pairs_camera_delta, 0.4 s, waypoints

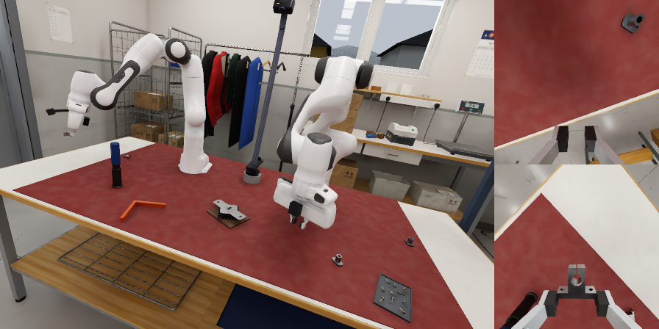R -815 -155 1124, -36 91 21, -47 -37 80, 41. L 163 184 769, -14 93 35, 72 34 -61, 18. Camera 576, 13 -93 -35

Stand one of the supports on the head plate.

R: position x=+10 y=-51 z=-68 rotation rx=+4.8 ry=-6.7 rz=-9.4 grip=-10 | L: rotation rx=-0.1 ry=+0.0 rz=-0.2
